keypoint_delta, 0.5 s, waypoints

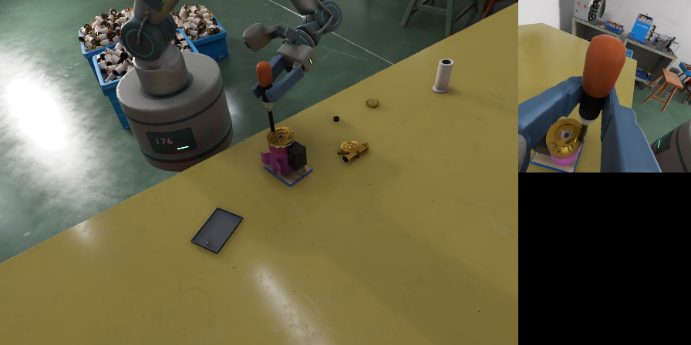R -70 548 818, -67 33 -66, -70 1 72, 28. Base. Camera 781, -9 71 70, 99 13 0

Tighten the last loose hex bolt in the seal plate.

R499472500480499519519498480 B500500500
